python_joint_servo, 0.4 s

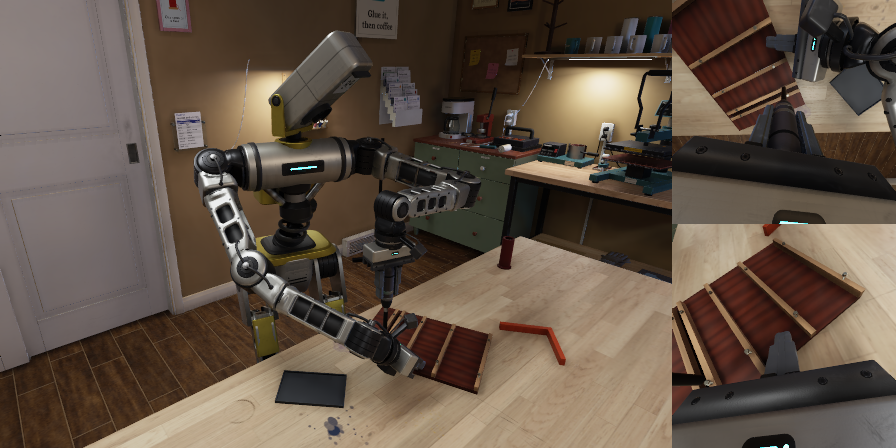R joints 50 -3 -64 40 -82 56 -82, 482 137 24, -10 78 -62, 99 14 1, 0. L joints 78 33 -82 109 -99 95 -105, 397 93 184, 0 0 -100, 0 -100 0, 29. Torso joints 429. Base. Camera 1118 -376 679, -85 39 -36, 42 91 0
right.servo_j([0.874, -0.049, -1.120, 0.706, -1.438, 0.970, -1.435])
right.gripper.move(0.000)
left.servo_j([1.356, 0.571, -1.426, 1.904, -1.731, 1.661, -1.828])
left.gripper.move(0.029)
torso.move(0.429)
base.move(0.000, 0.000, 0.000)

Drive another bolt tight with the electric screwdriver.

right.servo_j([0.871, -0.060, -1.129, 0.673, -1.448, 0.970, -1.442])
left.servo_j([1.338, 0.569, -1.438, 1.921, -1.750, 1.648, -1.809])
left.gripper.move(0.000)
